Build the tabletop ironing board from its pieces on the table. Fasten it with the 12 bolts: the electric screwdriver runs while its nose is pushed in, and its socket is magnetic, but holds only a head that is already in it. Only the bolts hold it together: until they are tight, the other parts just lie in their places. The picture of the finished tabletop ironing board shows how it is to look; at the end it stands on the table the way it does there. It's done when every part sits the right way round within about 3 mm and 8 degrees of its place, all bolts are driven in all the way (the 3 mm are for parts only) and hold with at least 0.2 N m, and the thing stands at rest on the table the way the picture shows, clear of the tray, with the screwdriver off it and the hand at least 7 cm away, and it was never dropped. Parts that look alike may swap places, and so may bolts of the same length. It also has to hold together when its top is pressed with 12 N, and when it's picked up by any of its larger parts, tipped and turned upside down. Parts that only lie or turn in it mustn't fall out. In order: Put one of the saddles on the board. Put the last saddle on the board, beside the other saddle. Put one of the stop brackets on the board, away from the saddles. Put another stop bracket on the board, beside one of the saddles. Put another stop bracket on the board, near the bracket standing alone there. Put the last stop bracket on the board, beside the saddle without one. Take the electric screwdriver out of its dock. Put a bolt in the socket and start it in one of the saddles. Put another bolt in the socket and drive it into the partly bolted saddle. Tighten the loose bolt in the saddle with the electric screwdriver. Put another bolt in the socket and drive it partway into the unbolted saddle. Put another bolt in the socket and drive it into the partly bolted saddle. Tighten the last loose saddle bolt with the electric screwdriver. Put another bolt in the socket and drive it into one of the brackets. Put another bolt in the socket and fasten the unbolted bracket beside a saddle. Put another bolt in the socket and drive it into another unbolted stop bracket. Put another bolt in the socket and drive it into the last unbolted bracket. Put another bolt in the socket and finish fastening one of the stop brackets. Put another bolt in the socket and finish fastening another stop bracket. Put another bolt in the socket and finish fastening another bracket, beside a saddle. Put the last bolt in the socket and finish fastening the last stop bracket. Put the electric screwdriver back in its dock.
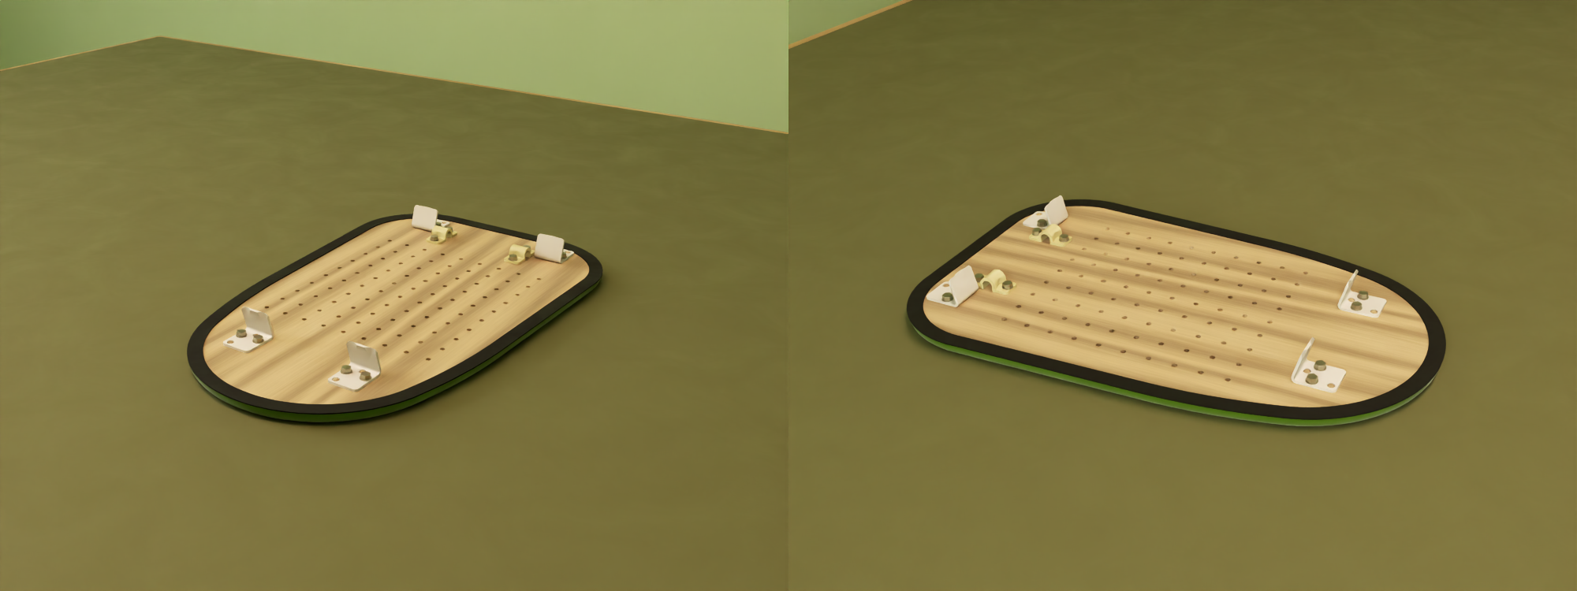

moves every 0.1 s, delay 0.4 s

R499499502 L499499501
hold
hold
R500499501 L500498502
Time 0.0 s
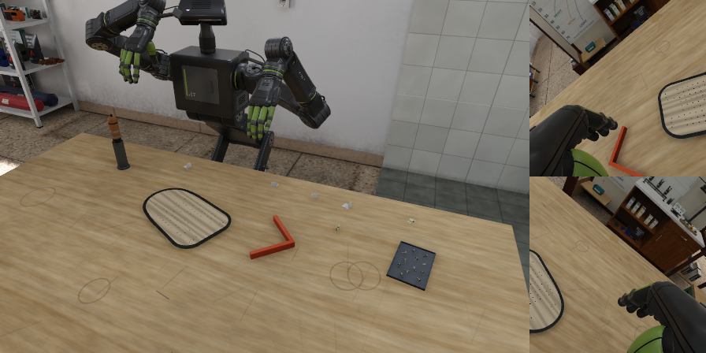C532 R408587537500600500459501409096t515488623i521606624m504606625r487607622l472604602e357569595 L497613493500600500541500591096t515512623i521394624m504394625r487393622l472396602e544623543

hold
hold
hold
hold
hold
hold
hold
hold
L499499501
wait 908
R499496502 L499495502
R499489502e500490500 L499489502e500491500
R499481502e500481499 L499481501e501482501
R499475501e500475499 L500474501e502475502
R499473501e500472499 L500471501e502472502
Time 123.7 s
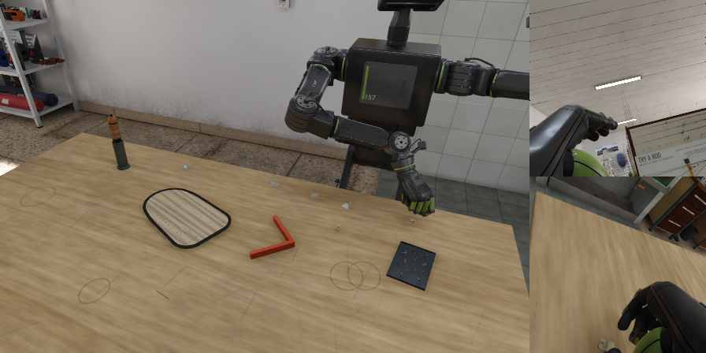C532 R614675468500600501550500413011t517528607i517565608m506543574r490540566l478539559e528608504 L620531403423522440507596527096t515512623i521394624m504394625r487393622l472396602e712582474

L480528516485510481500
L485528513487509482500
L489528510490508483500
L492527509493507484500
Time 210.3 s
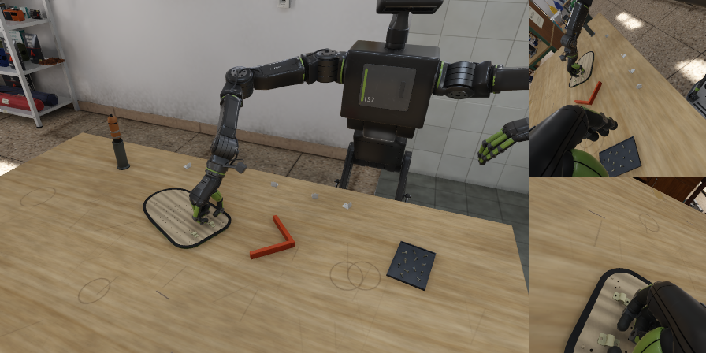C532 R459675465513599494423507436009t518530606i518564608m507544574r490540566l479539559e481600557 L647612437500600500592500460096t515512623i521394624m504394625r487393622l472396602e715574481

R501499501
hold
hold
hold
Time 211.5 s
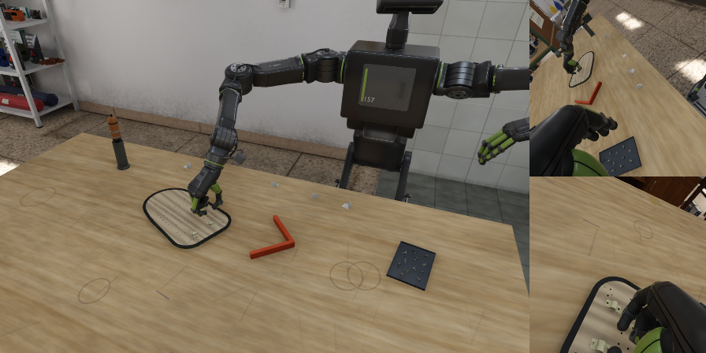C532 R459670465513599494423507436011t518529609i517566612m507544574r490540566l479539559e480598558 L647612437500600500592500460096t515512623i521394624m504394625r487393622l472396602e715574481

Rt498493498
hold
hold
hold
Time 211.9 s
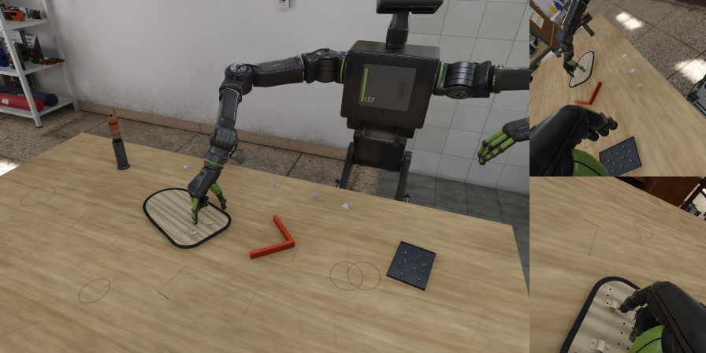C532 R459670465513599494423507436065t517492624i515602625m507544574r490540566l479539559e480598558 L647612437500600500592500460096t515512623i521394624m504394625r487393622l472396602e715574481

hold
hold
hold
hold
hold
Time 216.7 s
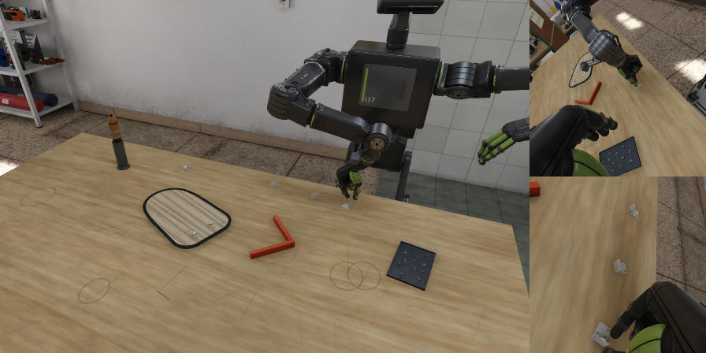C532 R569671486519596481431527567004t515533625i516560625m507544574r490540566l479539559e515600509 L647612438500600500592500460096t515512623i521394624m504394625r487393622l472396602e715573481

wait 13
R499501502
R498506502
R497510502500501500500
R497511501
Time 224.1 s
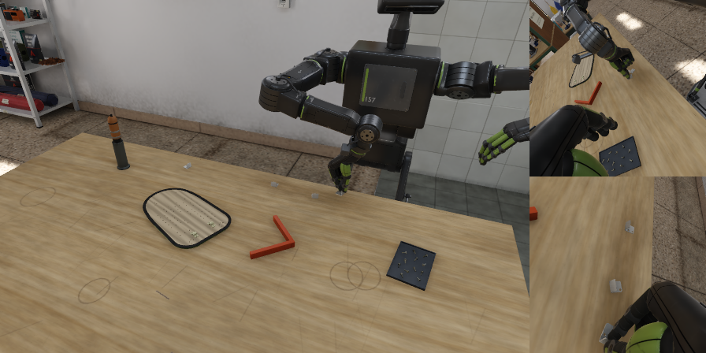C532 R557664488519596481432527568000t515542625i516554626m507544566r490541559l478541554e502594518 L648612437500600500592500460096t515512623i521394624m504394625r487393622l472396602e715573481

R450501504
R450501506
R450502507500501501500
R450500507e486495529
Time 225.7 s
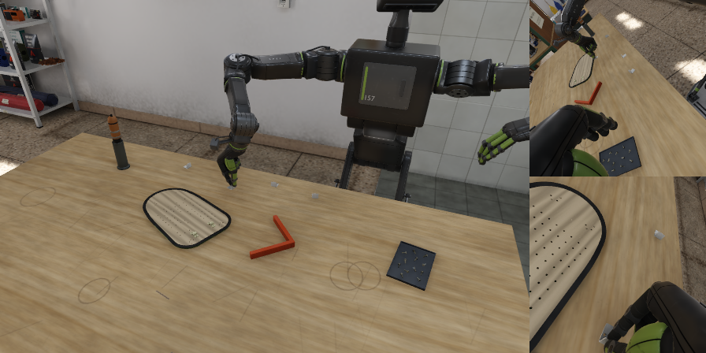C532 R469664498520596481434527570000t515542624i516554626m507544566r490541559l478541554e479592563 L647612437500600500592500460096t515512623i521394624m504394625r487393622l472396602e716572481

R452501505t501507498
R454505505
R458511504
R472515503
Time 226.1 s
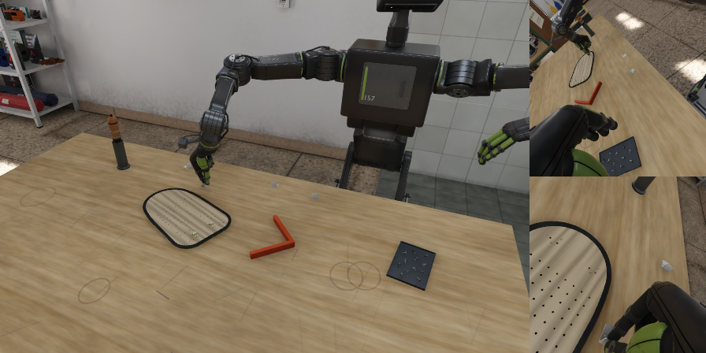C532 R447664501519596481434527570000t515542624i516554626m507544566r490541559l478541554e479593562 L647612438500600500592500460096t515512623i521394624m504394625r487393622l472396602e716572481

R488517501
R498512500
hold
hold
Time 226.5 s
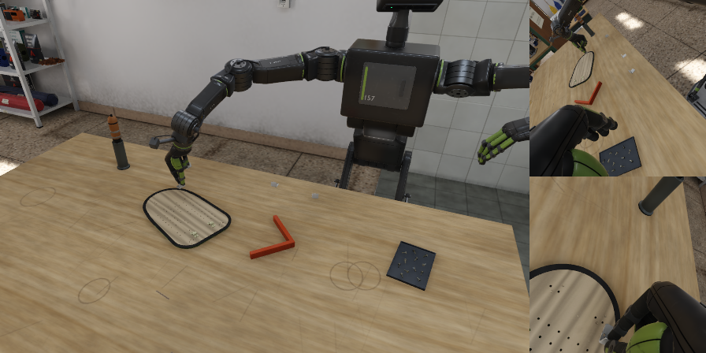C532 R428668503519596480435527570000t515542624i516554626m507544566r490541559l478541554e481597554 L647612438500600500592500460096t515512623i521394624m504394625r487393622l472396602e716572481

hold
hold
hold
hold
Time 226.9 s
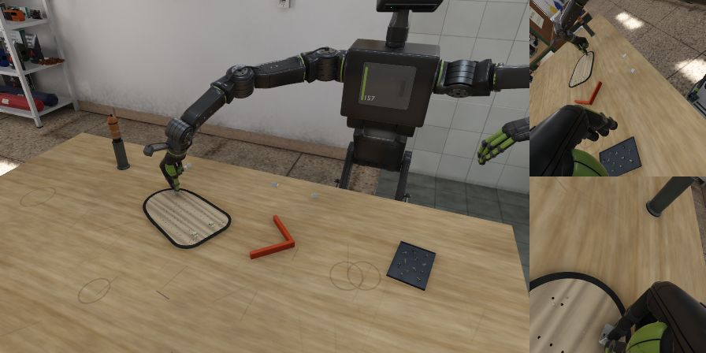C532 R426672503519596480434527570000t515542624i516554626m507544566r490541559l478541554e482599553 L647612438500600500592500460096t515512623i521394624m504394625r487393622l472396602e716573481

hold
hold
R500499501
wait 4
Rt502507498
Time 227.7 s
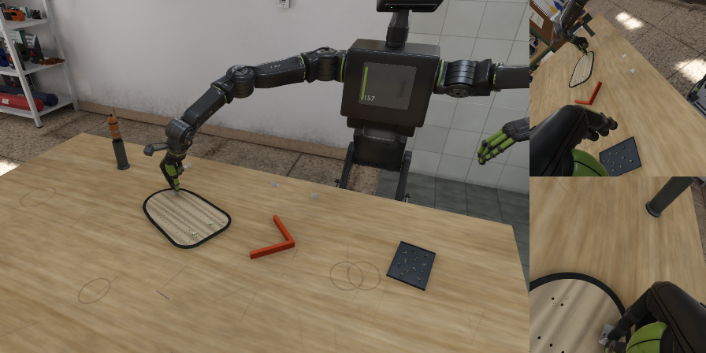C532 R426672503518596480434527570000t515542624i516554626m507544566r490541559l478541554e482599553 L647612438500600500592500460096t515512623i521394624m504394625r487393622l472396602e716573481

hold
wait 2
Rt501507498
hold
hold
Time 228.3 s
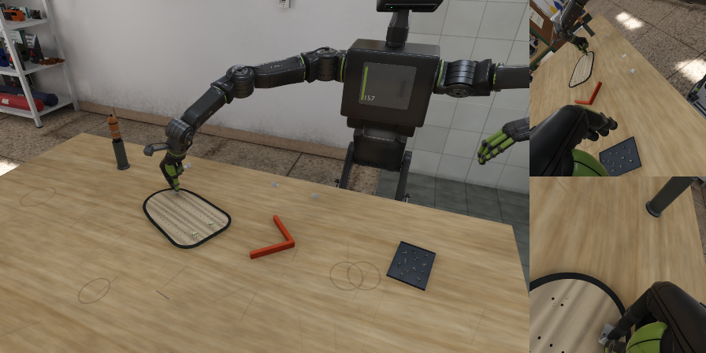C532 R426672503518596480434527570000t515542625i516554626m507544566r490541559l478541554e482599553 L647612438500600500592500460096t515512623i521394624m504394625r487393622l472396602e716572481

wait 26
Rt500507498
R501499501500501500500
R502501502503504502500
R502504503505507505500t501507498
R502505502504506504500
R502504502
R501503501
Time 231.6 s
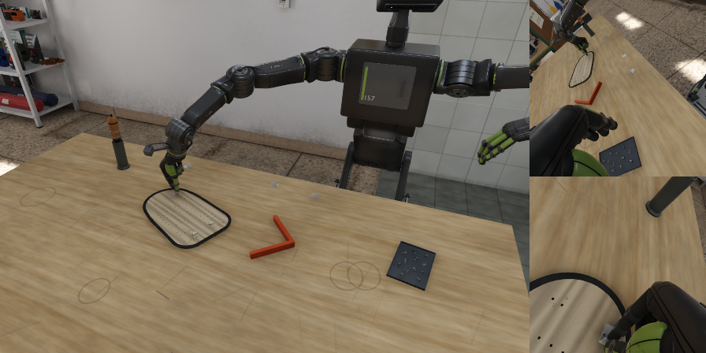C532 R426672504518596480435527571000t515542625i516554626m507544566r490541559l478541554e482599552 L647612438500600500592500460096t515512623i521394624m504394625r487393622l472396602e716572481

R500502500500500500500
R500502499
hold
hold
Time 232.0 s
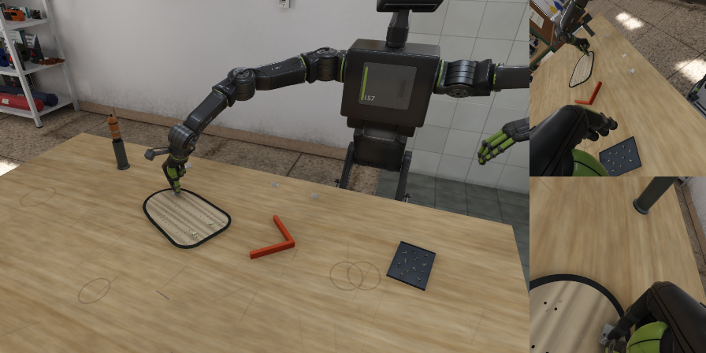C532 R427675504513598484439520577000t515542625i516554626m507544566r490541559l478541554e483600550 L647612437500600500592500460096t515512623i521394624m504394625r487393622l472396602e716572481

R501500501
R501500502
R500500502
R500500501
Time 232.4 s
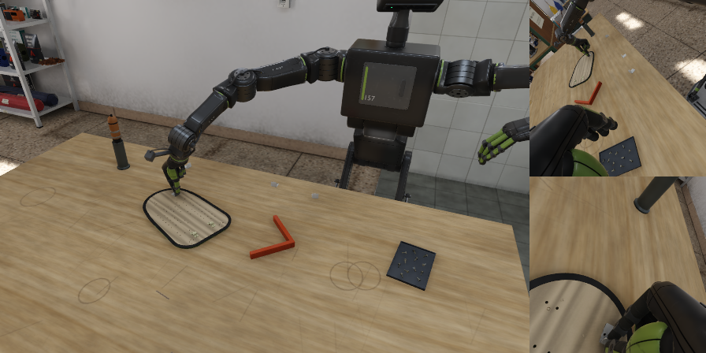C532 R427675504513598484439520577000t515542625i516554626m507544566r490541559l478541554e483601549 L647612437500600500592500460096t515512623i521394624m504394625r487393622l472396602e716572481

Rt501506498
hold
hold
hold
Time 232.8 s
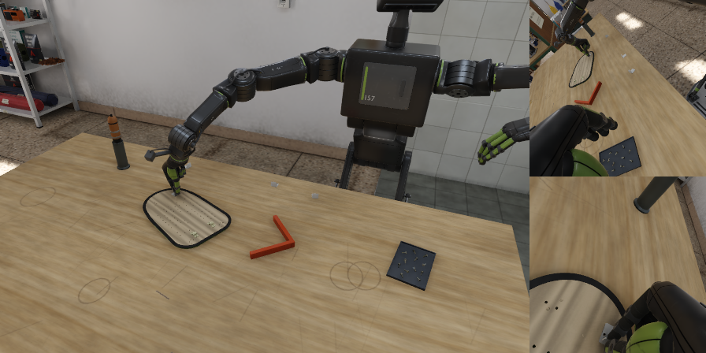C532 R427675504513598484439520577000t515544624i517552625m507544566r490541559l478541554e483601549 L647612438500600500592500460096t515512623i521394624m504394625r487393622l472396602e716572481

hold
hold
hold
hold
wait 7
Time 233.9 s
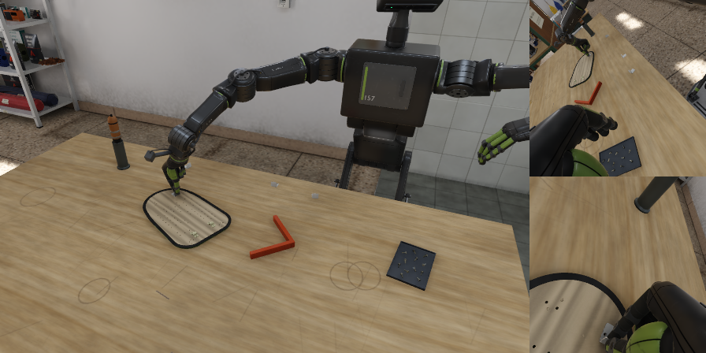C532 R427675504513598484439520577000t515545624i517552625m507544566r490541559l479541554e483601549 L647612438500600500592500460096t515512623i521394624m504394625r487393622l472396602e716573481

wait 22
Rt501505498
hold
hold
hold
hold
hold
hold
hold
hold
Rt501503499i500497499
Rt500501500i500499500
Rt500499500i500501500
Rt500497500i500503500
Rt500497500i500504500
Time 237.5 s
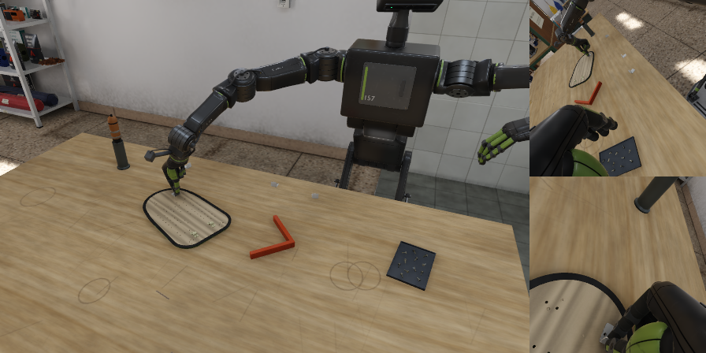C532 R427675504513598484439520577000t516544624i517552625m507544566r490541559l479541554e483601549 L647612438500600500592500460096t515512623i521394624m504394625r487393622l472396602e716573481

Rt500497500
Rt500496500m500500502r500500502l500500502
Rt500496500m500500505r500500503l500499504
Rm500500505r500499505
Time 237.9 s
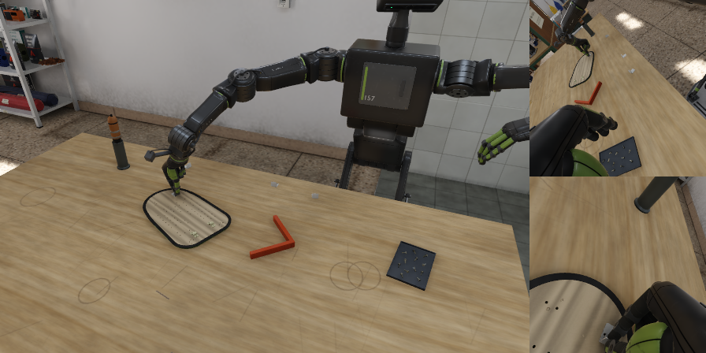C532 R427675504513598484439520577000t515542624i517555625m507544566r490541559l479541554e483601549 L647612438500600500592500460096t515512623i521394624m504394625r487393622l472396602e716573481

R500498501m499500505r500499505l500499503
Rt500499500i499501500l500499502
R500497501
R501496501m500500501
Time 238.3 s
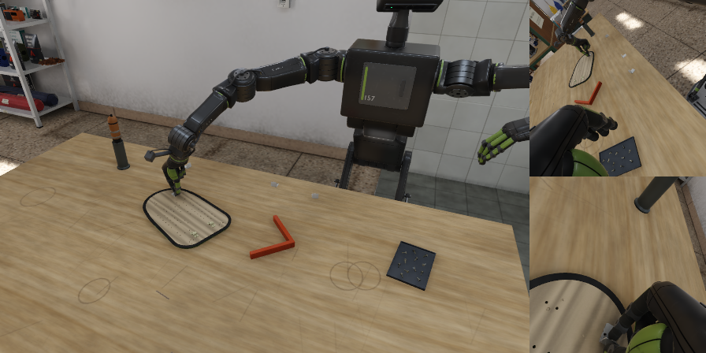C532 R427675504513598484439520577000t515537624i517556625m507544570r490541562l479540557e483601549 L647612438500600500592500460096t515512623i521394624m504394625r487393622l472396602e716573481

Rl500500501
hold
R500499501
hold
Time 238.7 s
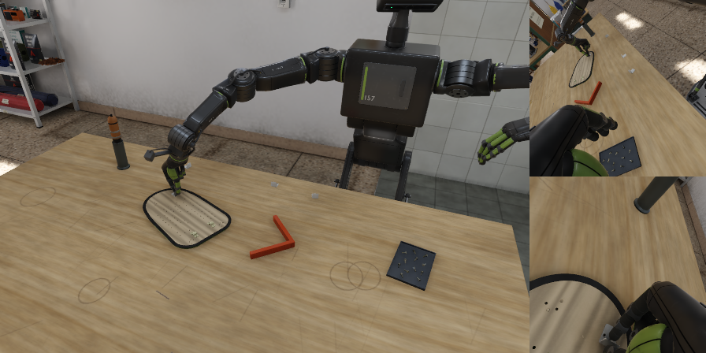C532 R427675504513598484439520577000t515537624i516557625m506544573r490540565l479539559e483600549 L647612438500600500592500460096t515512623i521394624m504394625r487393622l472396602e716573481

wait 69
R501498501
R500496502
R498492503t500496500i500504500
R497488504
R499484504
R509480502500502500500e496485509
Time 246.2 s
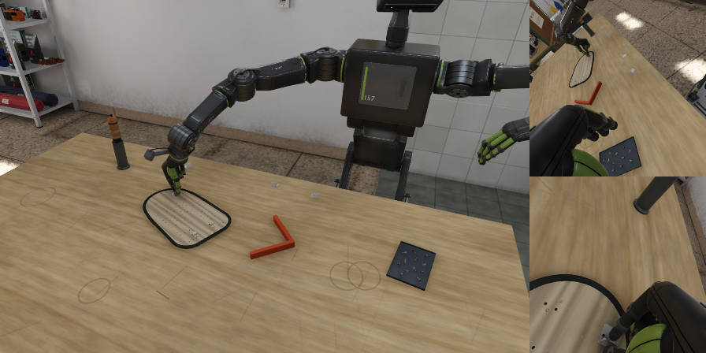C532 R427674504513598484439520577000t515537624i516557625m506544574r490540565l479539560e483600550 L647612438500600500592500460096t515512623i521394624m504394625r487393622l472396602e716573481

R521477501500504500500 Le499503499
R536484501500507500500
R547494501499509500500
R553498500499509499500
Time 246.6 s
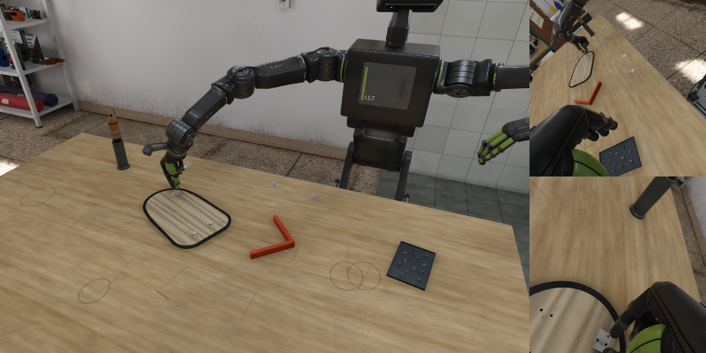C532 R426669505512598484440520577004t515533624i516561625m506544574r490540565l479539560e481596553 L647612438500600500592500460096t515512623i521394624m504394625r487393622l472396602e716572481

R555500500499509499500e498495509
R555501500499510499500 Le499500499
R555501500499510499500t500501500e500499502
R554501502500510498500t500500501 Le500503500
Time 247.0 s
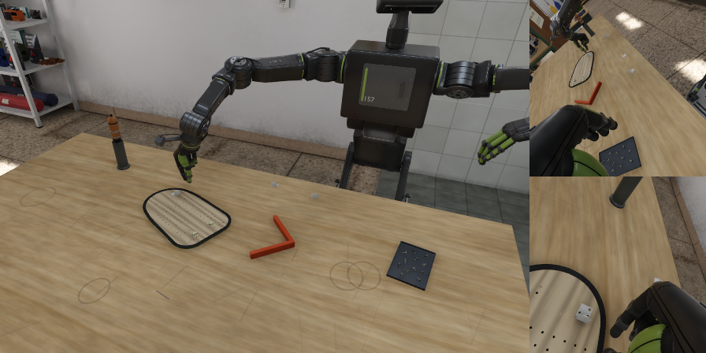C532 R442664505510598482448521583004t515533624i516561625m506544574r490540565l479539560e479592561 L647612438500600500592500460096t515512623i521394624m504394625r487393622l472396602e715573481

R553498501499510498500e501498496
R553501501499510499500 Le499503500
R553499498499510499500t500500499e503499488
R554500499500510499500t500500499 Le499503499
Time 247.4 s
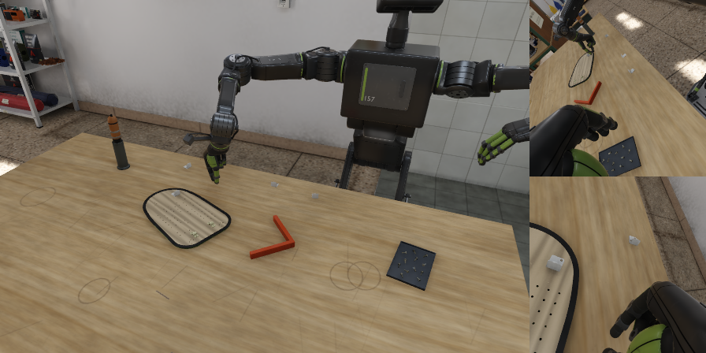C532 R465664504507598479460522589004t515533624i516561625m506544574r490540565l479539560e479592563 L647612437500600500592500460096t515512623i521394624m504394625r487393622l472396602e715573481

R554497497499510499500i499500500e504497482
R555501501500510498500
R555497501499509498500
R555499501499509499500
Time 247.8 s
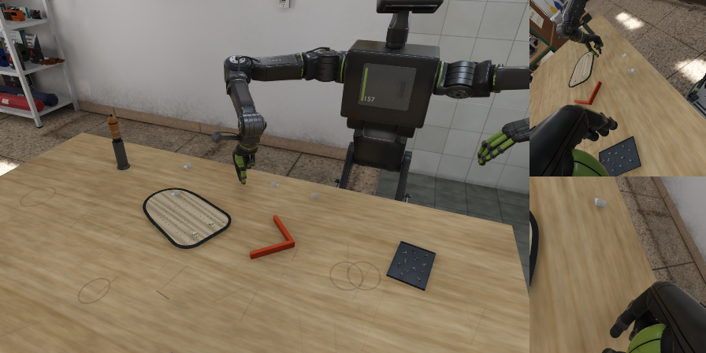C532 R488664503505597477474523594004t515533624i516561625m506544574r490540565l479539560e480592559 L647612438500600500592500460096t515512623i521394624m504394625r487393622l472396602e715572480

R554498499499510499500
R553498498499510499500e512501472
R552499499499510499500 Le499503500
R550502499499509499500t501504499i501496499m500500499l500500499e515504471
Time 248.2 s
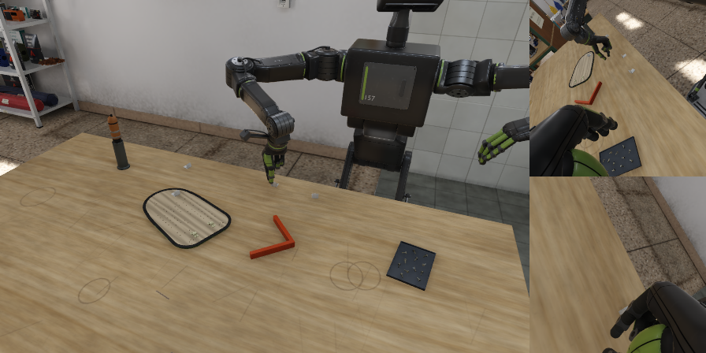C532 R511664502502597476488524596004t515533624i515561625m506544574r490540565l479539560e482593550 L647612437500600500592500460096t515512623i521394624m504394625r487393622l472396602e716573481

R544507501499508499500t501509498i502492498m500500497r500500497l501500497
R527510500499505499500i502491497
R510518501t500506498m500500497l501501497
R500513501t499494502i498507502m500500502r500500502l500500502
